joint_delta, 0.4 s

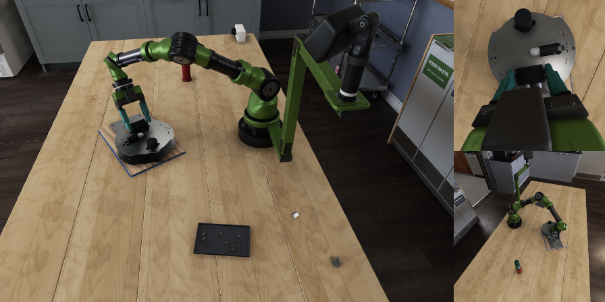R joints -17 55 -51 79 16 118 161, 444 -14 88, -25 46 -85, 88 48 0, 64. Camera 250 957 765, -9 -75 -65, -99 13 0

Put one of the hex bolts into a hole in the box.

R501479499492472524501500
